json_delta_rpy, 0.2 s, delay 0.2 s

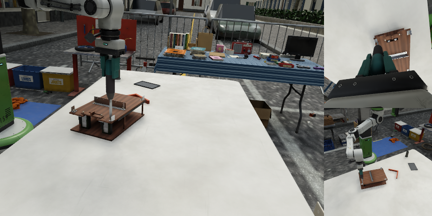R 765 -421 1019, 0 0 -100, -95 31 0, 32. Base. Camera 1051 -1332 1266, -9 93 -36, 99 13 7

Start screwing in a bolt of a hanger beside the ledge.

{"arm": {"position": {"x": 1.2, "y": 1.3, "z": 10.8}, "grip": 0.00}}
